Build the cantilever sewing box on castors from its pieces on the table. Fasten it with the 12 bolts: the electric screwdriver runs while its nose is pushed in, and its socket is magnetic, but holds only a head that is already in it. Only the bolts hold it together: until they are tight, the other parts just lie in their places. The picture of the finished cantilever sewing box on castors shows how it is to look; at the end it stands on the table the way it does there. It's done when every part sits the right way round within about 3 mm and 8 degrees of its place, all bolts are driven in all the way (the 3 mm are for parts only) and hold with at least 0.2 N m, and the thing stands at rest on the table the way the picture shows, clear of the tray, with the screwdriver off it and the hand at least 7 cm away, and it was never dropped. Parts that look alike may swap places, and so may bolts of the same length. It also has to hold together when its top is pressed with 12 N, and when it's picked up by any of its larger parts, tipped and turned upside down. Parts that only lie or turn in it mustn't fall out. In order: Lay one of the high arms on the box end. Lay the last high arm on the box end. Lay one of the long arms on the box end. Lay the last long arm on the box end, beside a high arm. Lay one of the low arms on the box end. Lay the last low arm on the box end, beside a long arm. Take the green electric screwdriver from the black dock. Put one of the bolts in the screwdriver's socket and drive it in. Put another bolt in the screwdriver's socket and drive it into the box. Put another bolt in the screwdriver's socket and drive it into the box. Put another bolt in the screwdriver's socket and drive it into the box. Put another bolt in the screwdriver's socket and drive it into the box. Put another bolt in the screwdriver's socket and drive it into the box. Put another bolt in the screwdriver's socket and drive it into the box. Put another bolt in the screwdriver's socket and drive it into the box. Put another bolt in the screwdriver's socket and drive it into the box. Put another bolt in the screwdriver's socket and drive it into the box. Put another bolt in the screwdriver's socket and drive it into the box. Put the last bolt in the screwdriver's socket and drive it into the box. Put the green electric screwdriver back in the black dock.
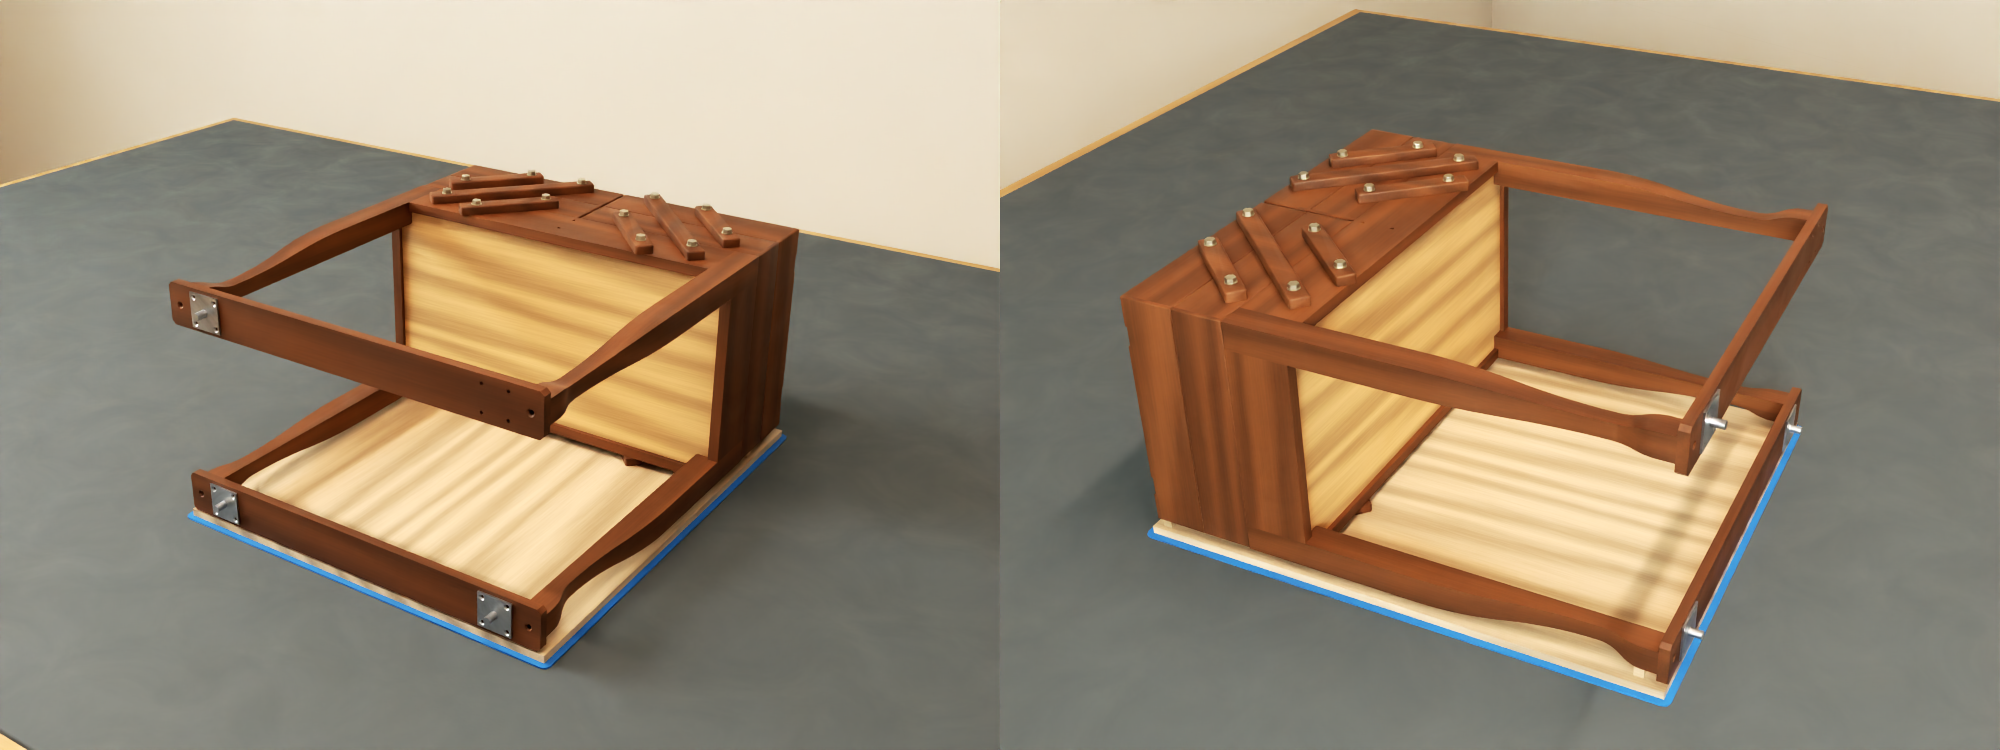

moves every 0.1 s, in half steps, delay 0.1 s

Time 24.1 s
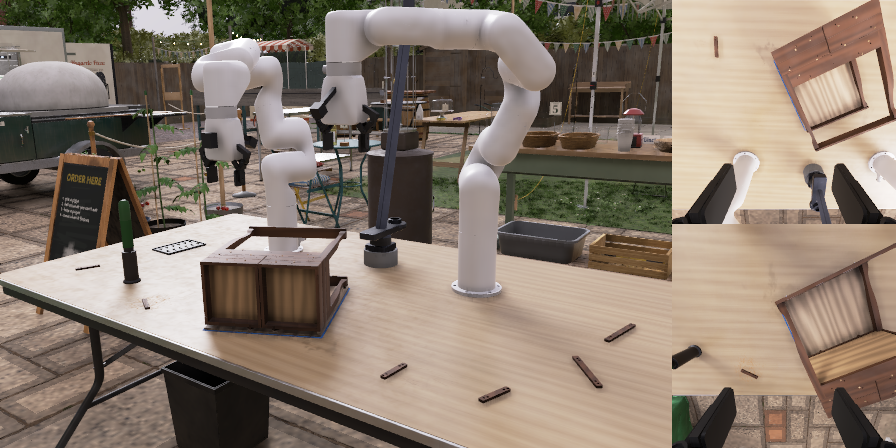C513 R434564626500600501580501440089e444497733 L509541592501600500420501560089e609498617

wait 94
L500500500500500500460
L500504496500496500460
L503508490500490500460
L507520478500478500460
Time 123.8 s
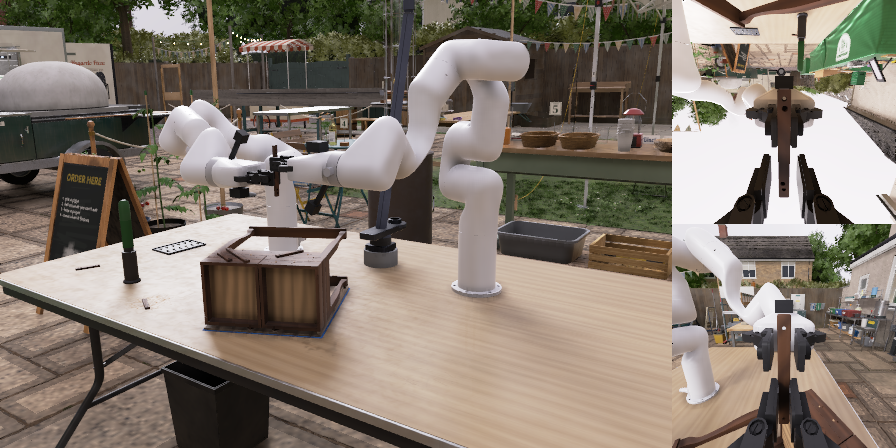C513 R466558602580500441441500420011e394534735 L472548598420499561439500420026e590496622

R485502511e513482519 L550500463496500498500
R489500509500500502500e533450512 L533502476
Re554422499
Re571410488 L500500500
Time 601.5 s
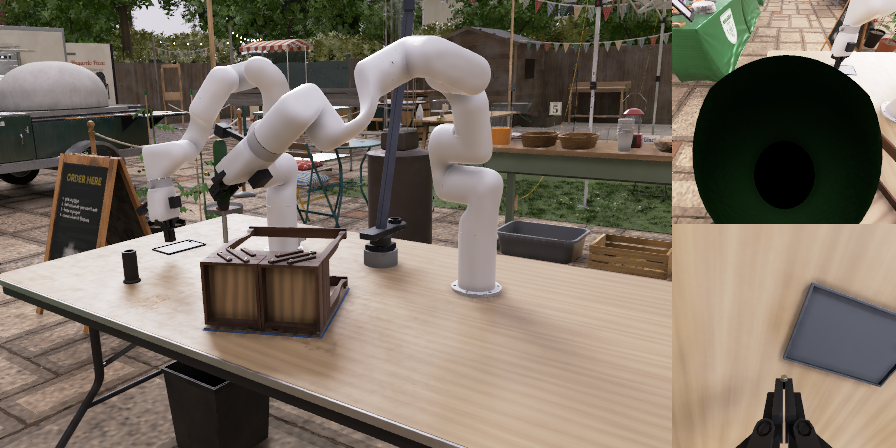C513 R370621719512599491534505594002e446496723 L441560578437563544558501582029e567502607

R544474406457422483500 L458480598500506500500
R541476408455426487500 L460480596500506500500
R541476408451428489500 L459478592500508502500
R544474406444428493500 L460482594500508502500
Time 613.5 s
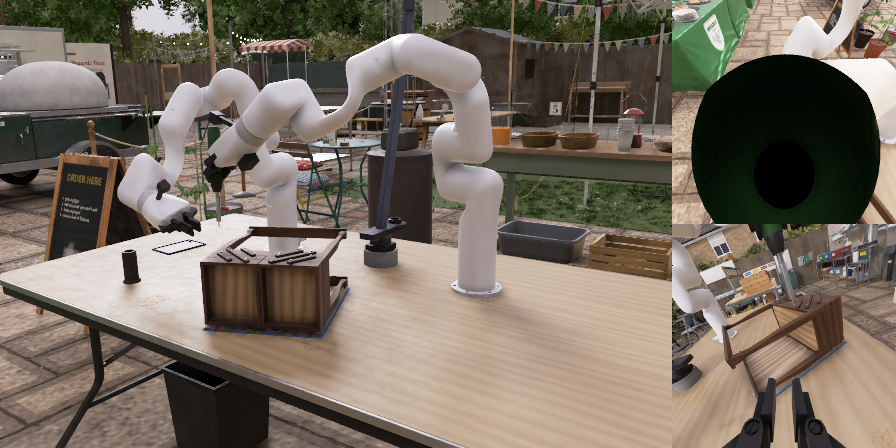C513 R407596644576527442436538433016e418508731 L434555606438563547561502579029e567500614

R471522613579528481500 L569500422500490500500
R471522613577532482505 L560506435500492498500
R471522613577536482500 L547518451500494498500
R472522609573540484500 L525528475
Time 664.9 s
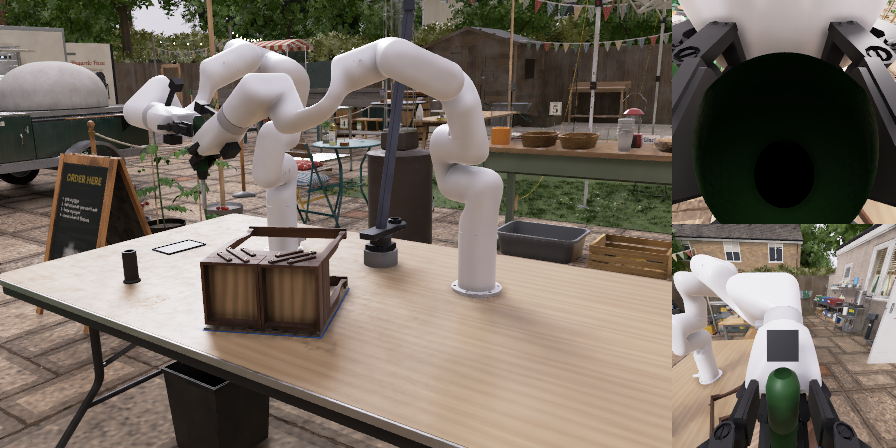C513 R422530620574512434434501425045e464497711 L422549620441562551566501575029e560503613

R500500502500500500464
hold
hold
L500498500500500500500
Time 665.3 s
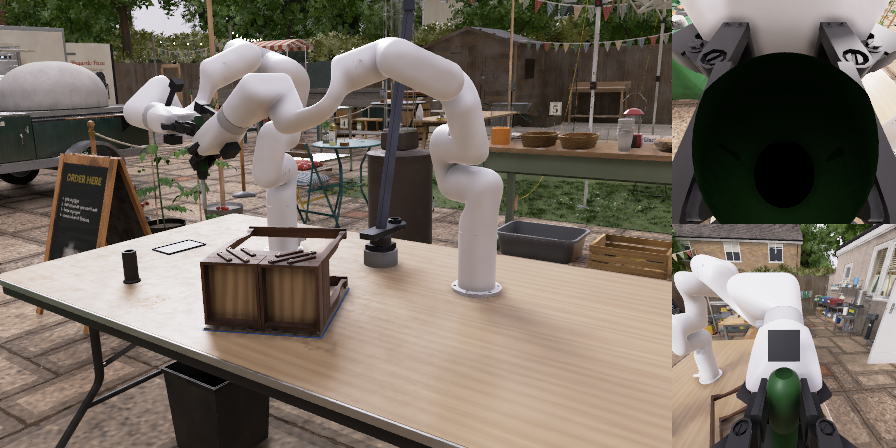C513 R422530620574512434434501425029e464497711 L422549620441562551566501575029e560503613

hold
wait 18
L500500500500500500528
hold
hold
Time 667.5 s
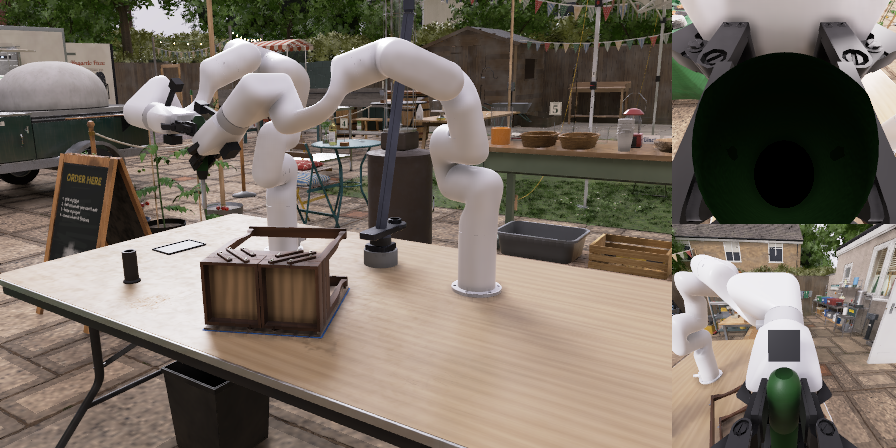C513 R422530620574512434434501425029e464497711 L422549620441562551566501575029e560503613

hold
hold
hold
hold
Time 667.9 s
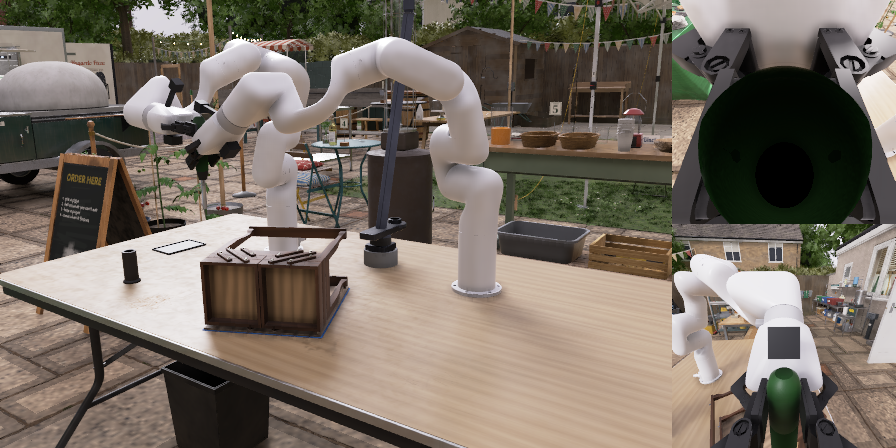C513 R422531620574512434434501425029e464497711 L422549620441562551566501575058e560503613

hold
L502500496
L511496489
R498498502 L523488477
R489498509 L542480462
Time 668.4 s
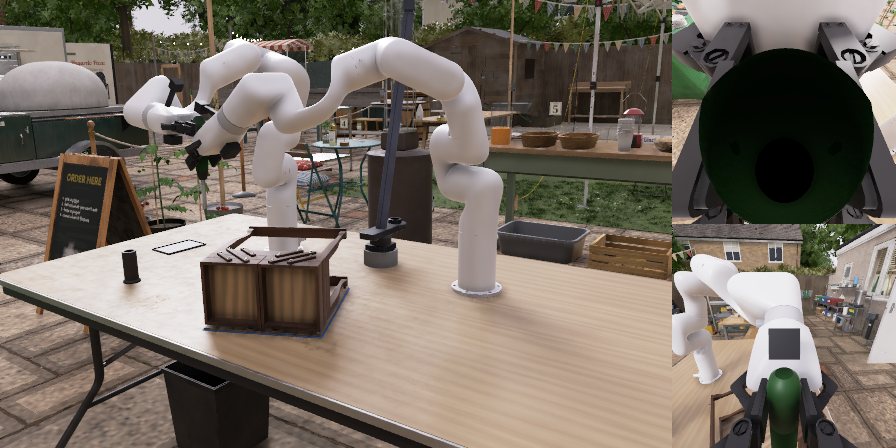C513 R422531620574512434434501425029e464497711 L422549619441562551566501575058e560503613

R475500521500502500500 L557476449
R452508537500506500500e476498505 L563474444
R433516548500510500500 L559476449
R415528553498518500500 L544482463
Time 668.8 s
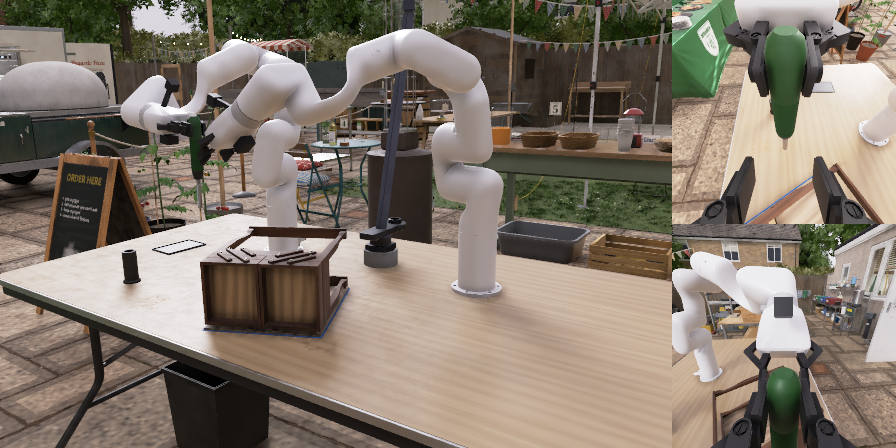C513 R417531624573512433432501426029e462497712 L433545610440562551566501575058e568500615

R409538551500526500500 L528490474
R405546553500530498500
R405544553500528500500 L504498498
R405544553500528500500
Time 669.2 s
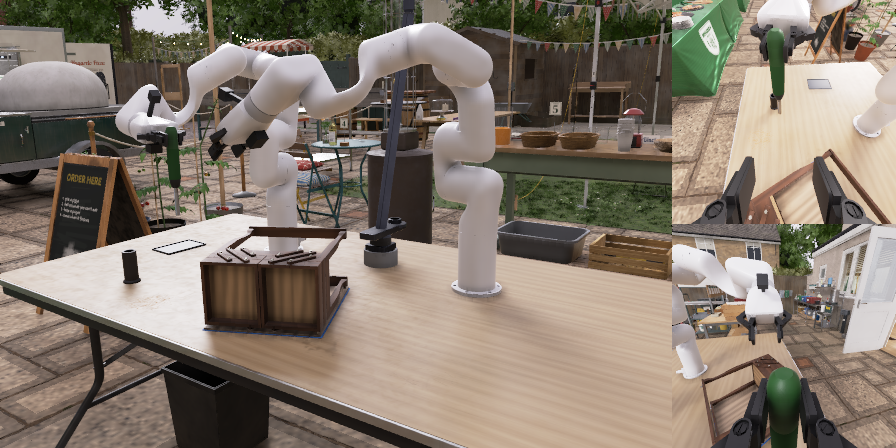C513 R398538635561511422421500438029e454496716 L439542604441562551566501575058e572498616

R409542551500528500500
R405544553500530500500
R405542555500530500500
R407542551500530500500
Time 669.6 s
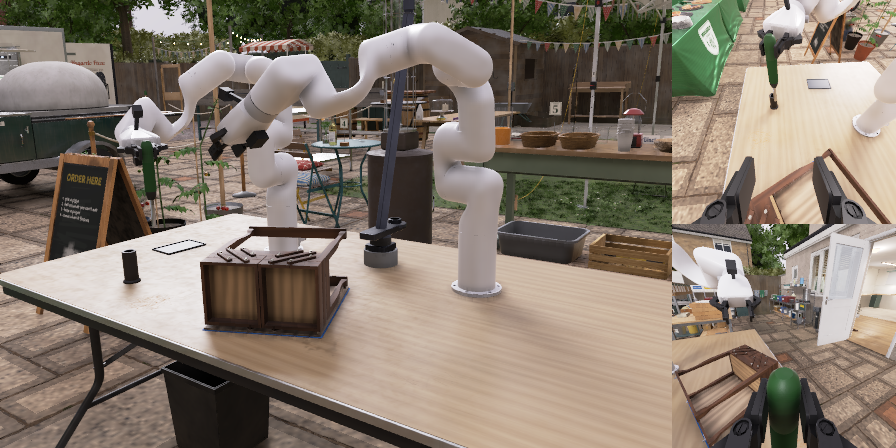C513 R379548646544511411410500456029e446497721 L440542604441562551566501575058e572498616

R413542547500528500500
R430542538500522500500e464510532
R450540527500516500500
R477534513
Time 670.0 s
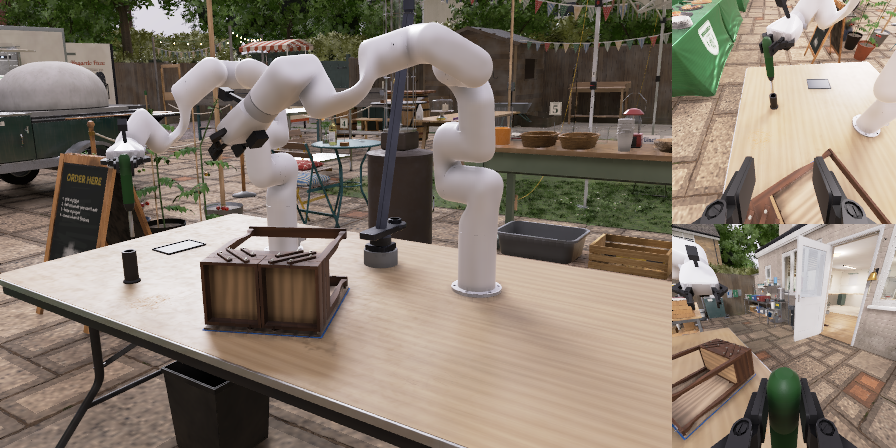C513 R363556655528511405404500472029e437499728 L440542604441562551566501575058e572498616

R494528504
R500514498
hold
hold
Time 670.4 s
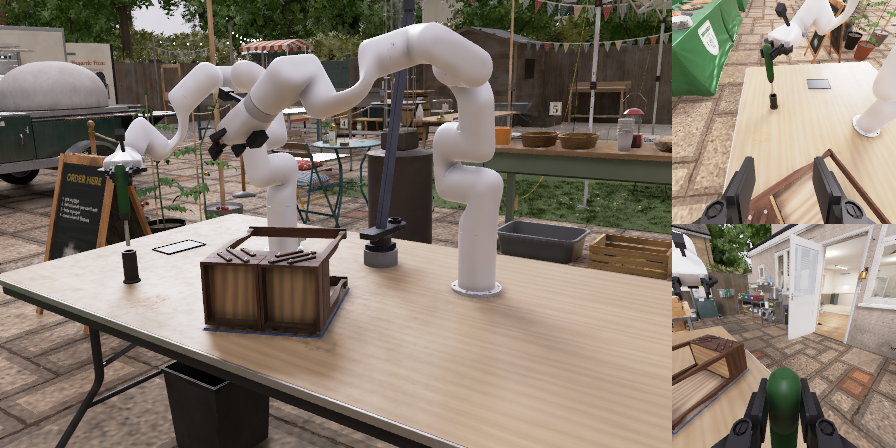C513 R358563658523511403403501477029e434500731 L439542604441562551566501575058e572498616

hold
R500498500
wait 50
R500504500
R500512500
